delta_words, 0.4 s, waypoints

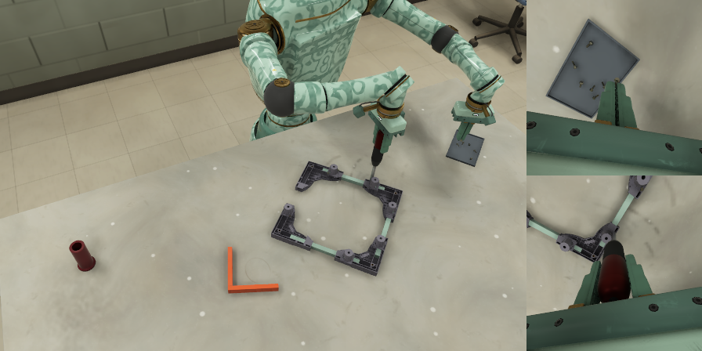R 337 905 915, 2 100 -1, -36 2 93, 32. L 653 1021 1071, -5 100 -5, -99 -4 11, 2. Base. Camera 1086, 0 75 66, 100 0 0

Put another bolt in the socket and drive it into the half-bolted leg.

R left 10 down 3 away 29 tipnear 10 tipright 4 close 32 L left 18 up 6 near 2 tipnear 7 ccw 29 tipleft 14 close 2 B500500500
